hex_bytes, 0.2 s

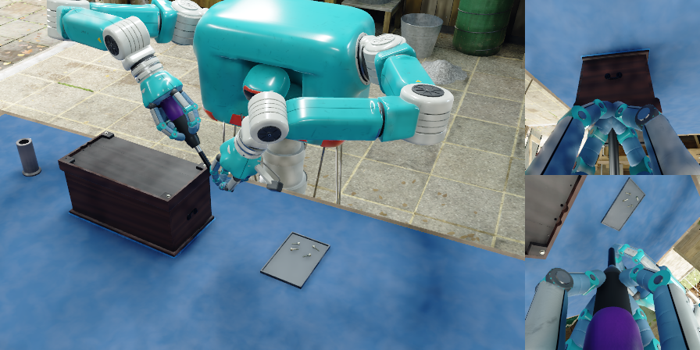R -148 558 976, 54 76 -37, 56 -65 -52, 22, tips 0 -18 122, 18 0 122, 0 18 123, -18 0 122. L -76 646 925, -41 85 32, 5 37 -93, 0, tips 0 6 124, 6 0 124, 0 -5 123, -5 0 123. Base. Camera 837, 0 56 83, 100 0 0

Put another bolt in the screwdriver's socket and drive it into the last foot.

800800800800800800F0C8008008008008008008008008008008008008007FC7F5800800800D748008D483D8F7800849800715848707800848800800800
